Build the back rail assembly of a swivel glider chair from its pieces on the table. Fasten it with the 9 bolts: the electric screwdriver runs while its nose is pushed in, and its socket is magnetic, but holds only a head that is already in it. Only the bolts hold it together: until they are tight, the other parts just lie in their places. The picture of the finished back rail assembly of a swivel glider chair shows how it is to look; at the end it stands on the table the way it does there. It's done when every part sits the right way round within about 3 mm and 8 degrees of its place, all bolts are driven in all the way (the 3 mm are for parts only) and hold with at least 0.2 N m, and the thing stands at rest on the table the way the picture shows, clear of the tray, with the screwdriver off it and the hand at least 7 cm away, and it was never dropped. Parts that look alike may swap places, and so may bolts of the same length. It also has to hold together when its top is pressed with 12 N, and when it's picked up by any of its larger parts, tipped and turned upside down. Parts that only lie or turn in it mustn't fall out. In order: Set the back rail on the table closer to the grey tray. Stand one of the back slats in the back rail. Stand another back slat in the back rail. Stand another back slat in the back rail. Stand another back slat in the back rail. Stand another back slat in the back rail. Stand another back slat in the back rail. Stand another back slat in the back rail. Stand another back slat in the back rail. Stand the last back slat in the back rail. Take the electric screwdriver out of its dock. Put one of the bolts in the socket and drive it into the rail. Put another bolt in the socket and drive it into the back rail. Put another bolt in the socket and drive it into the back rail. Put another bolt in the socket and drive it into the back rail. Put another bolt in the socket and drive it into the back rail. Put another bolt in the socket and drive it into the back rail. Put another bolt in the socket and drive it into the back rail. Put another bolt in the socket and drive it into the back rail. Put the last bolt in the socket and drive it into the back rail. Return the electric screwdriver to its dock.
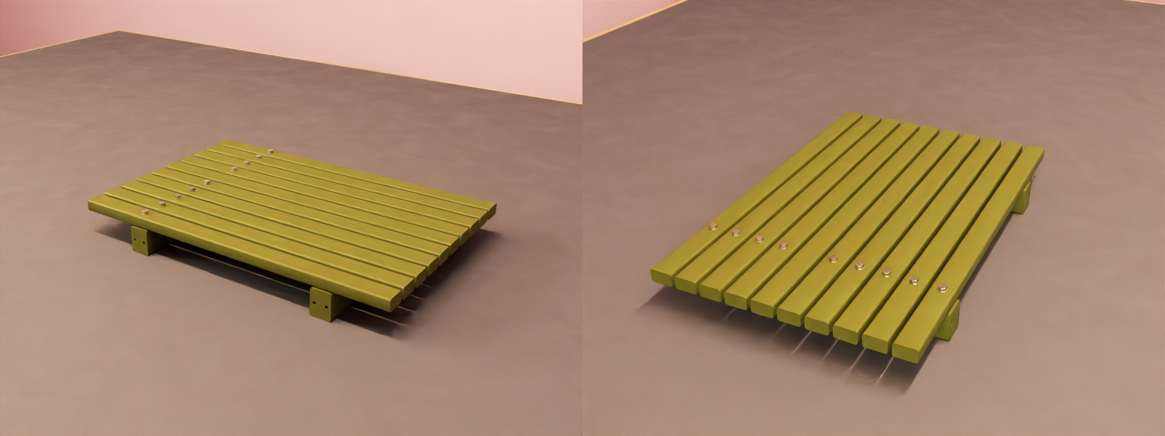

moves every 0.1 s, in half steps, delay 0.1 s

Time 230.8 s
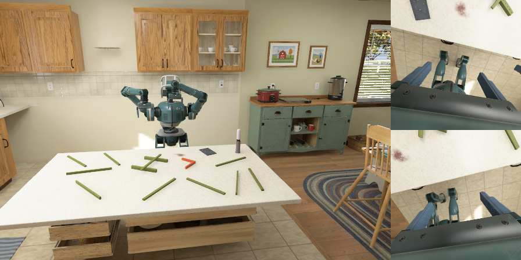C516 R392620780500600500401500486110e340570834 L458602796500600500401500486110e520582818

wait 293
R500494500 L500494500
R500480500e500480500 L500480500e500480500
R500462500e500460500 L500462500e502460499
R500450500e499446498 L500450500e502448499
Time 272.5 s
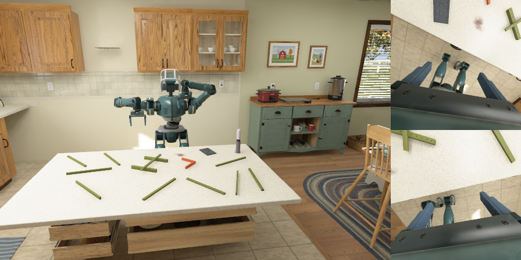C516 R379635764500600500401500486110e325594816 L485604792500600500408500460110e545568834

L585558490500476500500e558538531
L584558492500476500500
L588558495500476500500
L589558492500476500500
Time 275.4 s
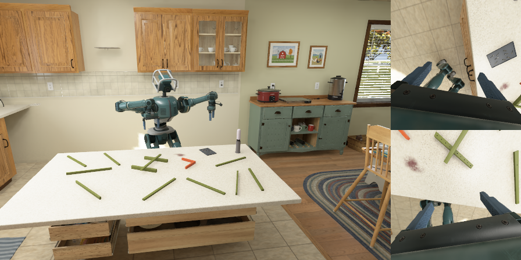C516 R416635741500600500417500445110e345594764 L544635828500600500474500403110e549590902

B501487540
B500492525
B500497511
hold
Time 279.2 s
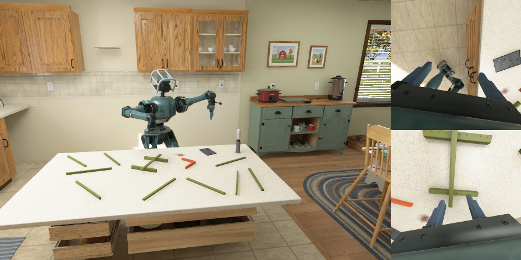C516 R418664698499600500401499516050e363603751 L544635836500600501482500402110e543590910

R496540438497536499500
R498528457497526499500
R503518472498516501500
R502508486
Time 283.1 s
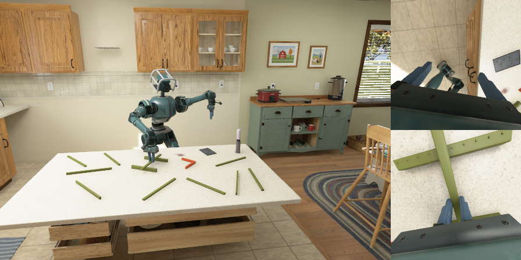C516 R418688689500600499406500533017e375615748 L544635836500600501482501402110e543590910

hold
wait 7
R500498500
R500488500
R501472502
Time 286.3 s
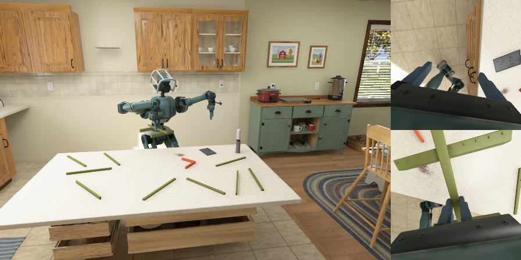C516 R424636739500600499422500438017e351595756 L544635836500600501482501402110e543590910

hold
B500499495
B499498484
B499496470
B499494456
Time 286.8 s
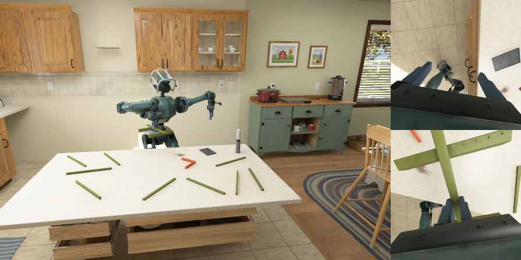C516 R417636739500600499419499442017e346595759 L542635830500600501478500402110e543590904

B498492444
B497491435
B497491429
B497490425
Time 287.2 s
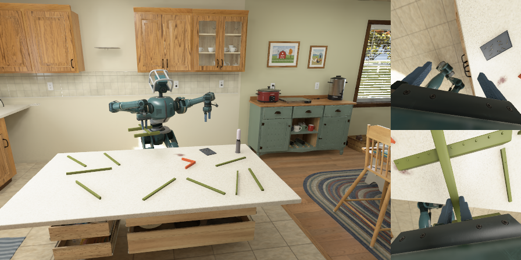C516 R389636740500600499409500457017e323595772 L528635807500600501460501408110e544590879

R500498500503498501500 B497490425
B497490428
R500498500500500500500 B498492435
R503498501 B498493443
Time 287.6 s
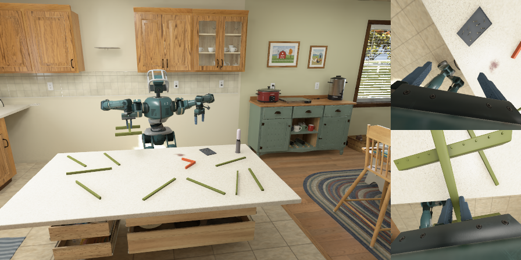C516 R358636747500600500403500477017e300595793 L508635783500600501442501419110e539590851

B498494454
B499495467
B500497481
hold
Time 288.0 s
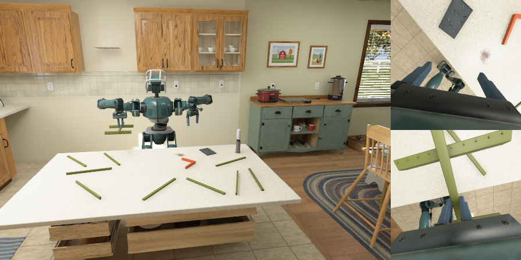C516 R343636753500600499401500488017e290595805 L496635773500600501434501425110e534590837

hold
hold
hold
hold
hold
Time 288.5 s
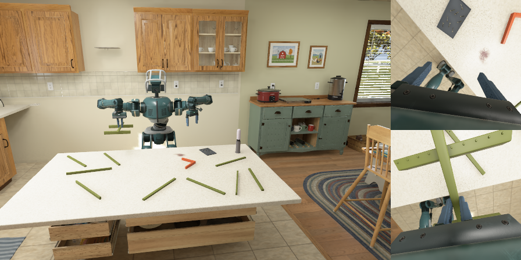C516 R344636753500600499401500487017e290595804 L496635773500600501434501425110e534590837

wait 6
R502498499
R514504498
R529510496
R551518492
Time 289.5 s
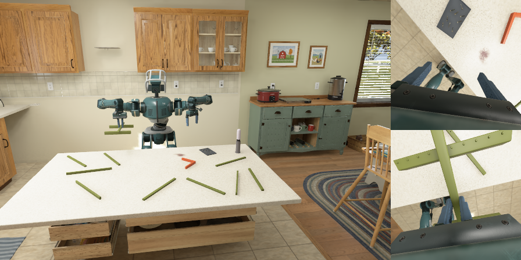C516 R346637752500600500401500488017e292595803 L496635773500600501434501425110e534590837

R570524490
R583528489
R585530490
R587530489e557492452
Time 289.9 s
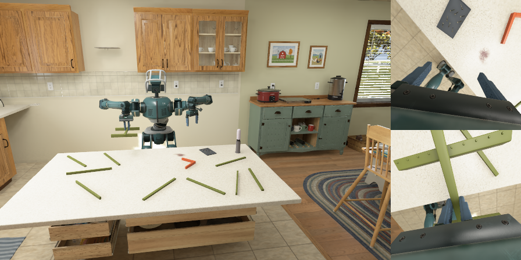C516 R363643750500600500401500488017e301594793 L496635773500600501434501425110e534590837

R587530489500498500500
R585530490
R584532490
R584530490
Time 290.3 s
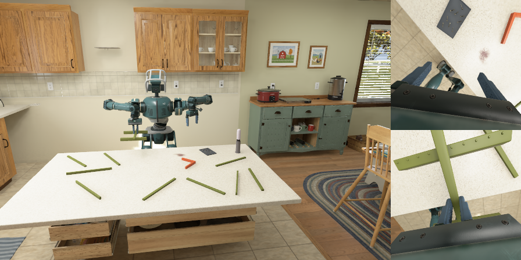C516 R383651747499600500401499487017e315594783 L496635773500600501434501425110e534590837

R583528493e571504468
R584528490
R585526488
R585526488
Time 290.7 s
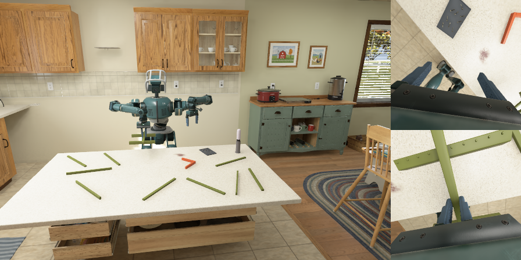C516 R399656745499600500401499487017e331596777 L496635773500600501434501425110e534590837

R581528489
R578528488
R578528488
R583528489500498500500
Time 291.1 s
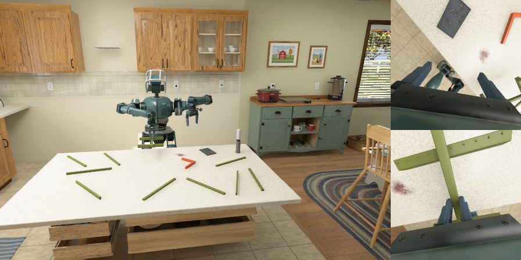C516 R418664742499600500401499487017e348600773 L496635773500600501434501425110e534590837

R585532488
R582534487
R577536485
R564540491
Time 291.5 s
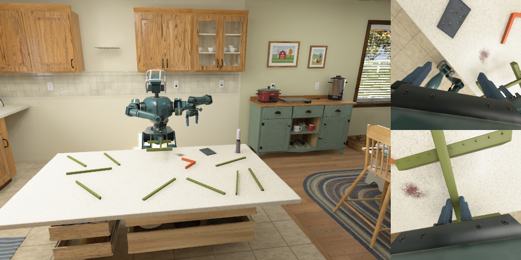C516 R433670740499600500401499486017e367606774 L496635773500600501434501425110e534590837

R548548495
R528552498
R508550498
R497538499
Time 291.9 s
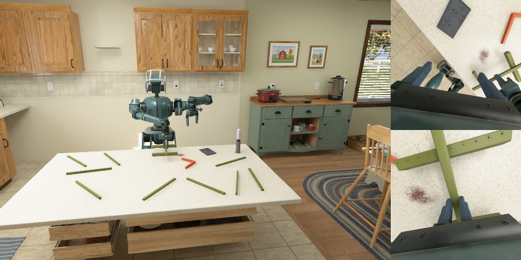C516 R440681739499600499401499486017e376614776 L496635773500600501434501425110e534590837

R497526499
R497520499
R498516501
R498508501
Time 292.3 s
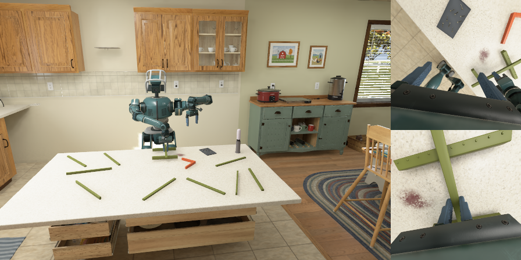C516 R440686739500600499401499486017e376616776 L496635773500600501434501425110e534590837

R500502500
hold
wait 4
R498502501
R498504501
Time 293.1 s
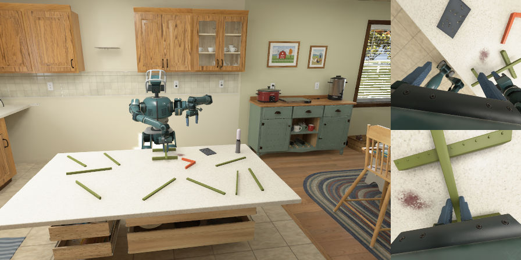C516 R440687739500600499401499486017e376617776 L496635773500600501434501425110e534590837

R498504501
R500502500
R500502500
R501502502
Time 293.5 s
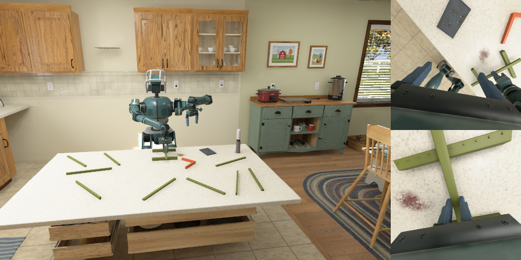C516 R440688739500600500401500486017e376617776 L496635773500600501434501425110e534590837

R501504502
R500498500
hold
hold
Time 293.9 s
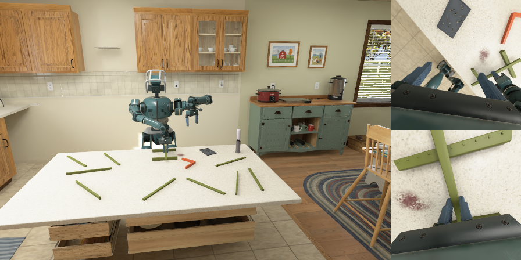C516 R440688739500600500401500486017e376617776 L496635773500600501434501425110e534590837

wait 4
R501500502500500500528
hold
hold
hold
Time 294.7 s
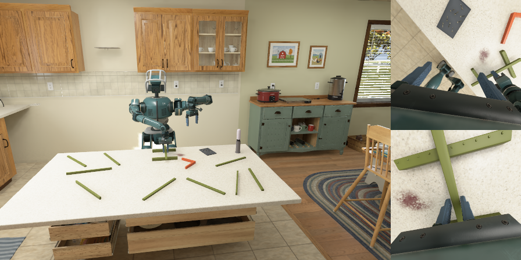C516 R440688739500600500401500486031e376617776 L496635773500600501434500425110e534590837

hold
hold
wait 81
R500492500
R501478502
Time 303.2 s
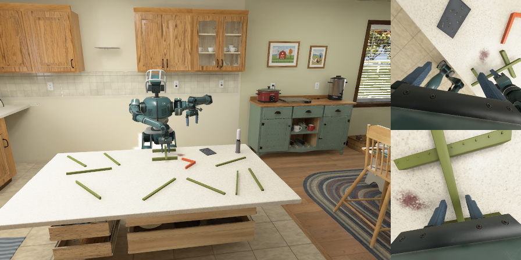C516 R440688739500600500401500486045e376617776 L496635773500600501434501425110e534590837

R495454502500504500500
R486430502500510500500
R458434495500526500500
R423458489500550500540
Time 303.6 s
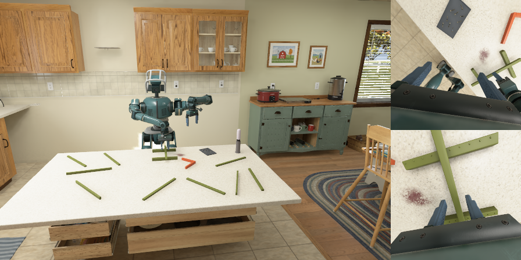C516 R436675739500600499400500495045e370610774 L496635773500600501434500425110e534590837

R399482487500564500540
R393492487502570499540
R395492487502570499536
R392490486501570502500
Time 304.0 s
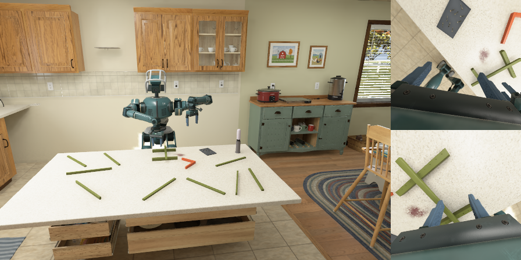C516 R417673737500600499407501537068e348606772 L496635773500600501434500425110e534591837

R394490485501570502500
R393488483500570500500
R395490482502570499500e421482521
R395490487503570501500
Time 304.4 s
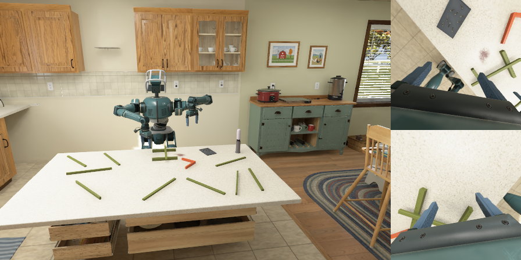C516 R391670733500600499443501582090e330603776 L496635773500600501434500425110e534591837

R393490487501570502500
R390492486500570500500
R386492486500570500500
R387492488500568500500
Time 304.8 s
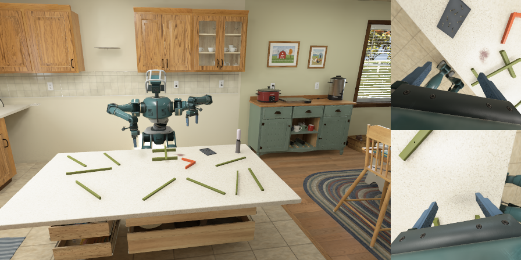C516 R371668730500600500485500599090e314601782 L496635773500600501434500425110e534591837

R389492487501568502500
R390494486501570502500
R394494485500570500500
R395494482500568500500e465496529
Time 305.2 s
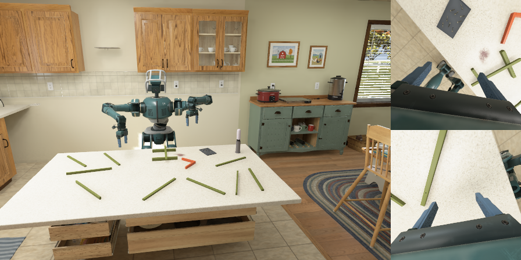C516 R347667728500600500535500594090e303602790 L496635773500600501434500425110e534591837

R407494483500560500500
R422492487501552502500
R443494491501538502500
R464496494498524501500
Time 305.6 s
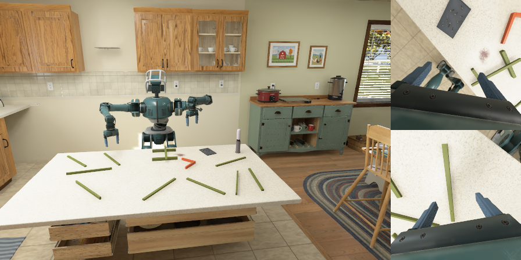C516 R329665725500600500571500571090e299601793 L496635773500600501434500425110e534591837

R481498498498514501500
R493498499
hold
hold
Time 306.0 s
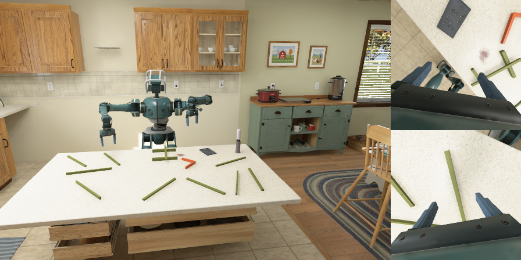C516 R325665724500600499577501564090e298602794 L496635773500600501434500425110e534591837

hold
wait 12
R505504496500500500460
R511510486500500500460
R526522470500500500460
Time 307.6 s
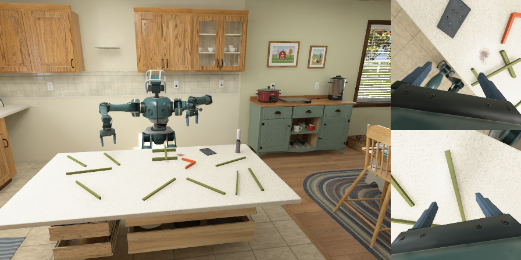C516 R326665723499600499577501564082e299602793 L496635773500600501434500425110e534591837

R539538451500500500463
R553552438
R558558434
R554560436500500500500
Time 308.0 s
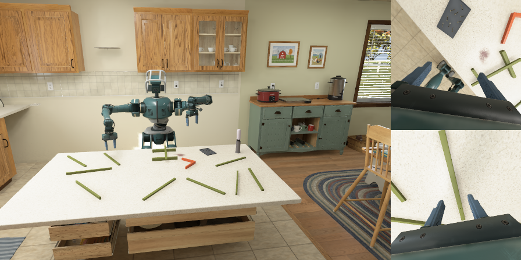C516 R336676711499600500577500564041e314608782 L496635773500600501434501425110e534591837

R546566446
R532566464
R514560483
R502546495
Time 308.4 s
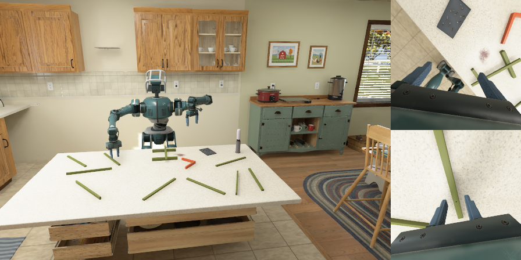C516 R343687703500600500577500564040e329618775 L496635773500600501434501425110e534591837

R499532498
R499520498
hold
hold
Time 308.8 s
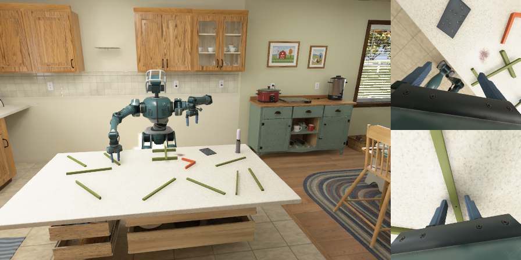C516 R343694703499600500577500564040e331621775 L496635773500600501434500425110e534591837

R500500500500500500460
hold
hold
hold
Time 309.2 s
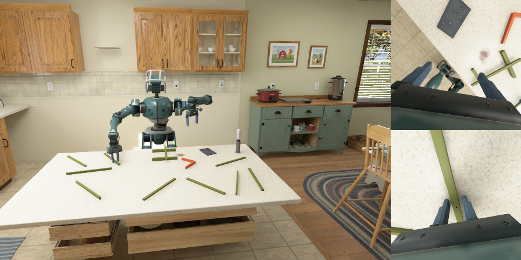C516 R343694703499600500577501564017e331621775 L496635773500600501434501425110e534591837

hold
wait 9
R500498500
R500486500
R501470502500498500500
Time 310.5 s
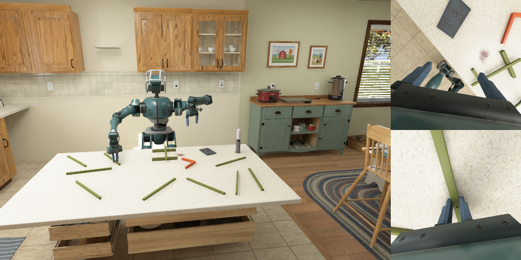C516 R343693703500600500576500564017e331620775 L496635773500600501434501425110e534591837

R515454513500484500500
R536446525500464500500
R563456537500442500500
R583474548500428500500e487466506
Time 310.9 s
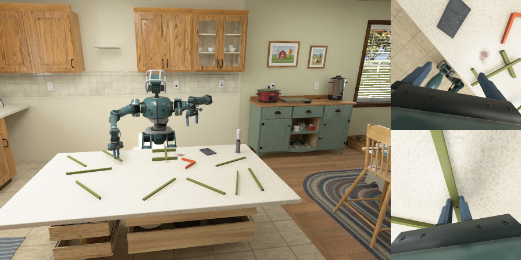C516 R350683707500600499558501581017e324612777 L496635773500600501434500425110e534591837

R591486555503422501500 Le500498500
R590486558503422501500e500480500
R593482559502420499500 Le503490501
R593492559502420499500e514494496
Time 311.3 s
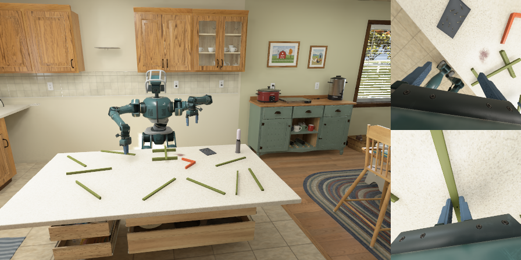C516 R368680718499600500511500599017e324608777 L496634773500600501434501425110e534589837

R593490559500420500500 Le500510500
R593484559500420500500e532482492
R588490559500420500500
R590484553502422499500
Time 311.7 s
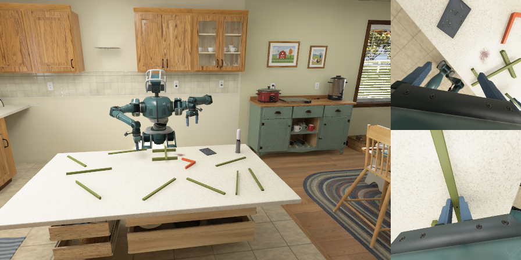C516 R387678730499600499453500588017e330605775 L496635773500600501434500425110e534591837

R590488558502422499500
R591488560500420500500
R591488560500420500500
R590490558500420500500
